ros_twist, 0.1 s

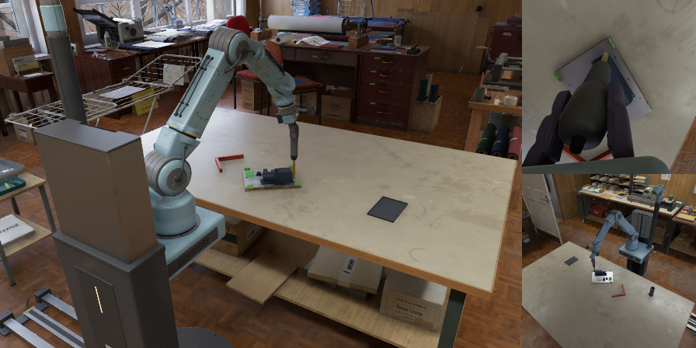R 600 -128 982, 8 -24 -97, -95 -31 0, 34. Base. Camera -697 -812 1543, 75 49 -44, 53 -85 -2

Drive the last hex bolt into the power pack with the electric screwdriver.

twist: {linear: {x: -0.001, y: 0.010, z: -0.007}, angular: {x: 0.00, y: 0.00, z: 0.00}}
gripper: {position: 0.020}
cmd_vel: {linear: {x: 0.000, y: 0.000}, angular: {z: 0.00}}
